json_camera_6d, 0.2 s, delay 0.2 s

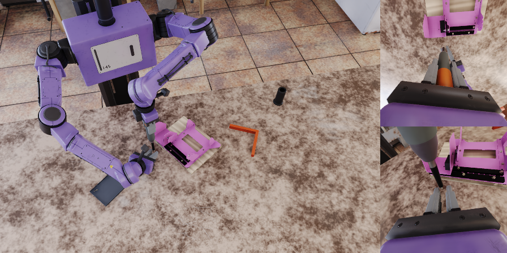R -157 116 1306, 33 -28 90, 92 33 -23, 17. L -153 2 1171, 0 58 82, 51 70 -50, 30. Base. Camera 1932, 0 -57 -82
{"right": {"position": [-0.157, 0.116, 1.306], "rotation": [0.228, -0.902, -0.367, 0.915, 0.327, -0.235], "gripper": 0.017}, "left": {"position": [-0.153, 0.002, 1.171], "rotation": [0.858, -0.419, 0.295, 0.513, 0.701, -0.496], "gripper": 0.030}, "base": [0.000, 0.000, 0.000]}

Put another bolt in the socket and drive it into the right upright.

{"right": {"position": [-0.196, 0.139, 1.267], "rotation": [0.363, -0.901, -0.239, 0.877, 0.417, -0.237], "gripper": 0.009}, "left": {"position": [-0.149, -0.012, 1.157], "rotation": [0.858, -0.419, 0.295, 0.513, 0.701, -0.496], "gripper": 0.000}, "base": [0.000, 0.000, 0.000]}
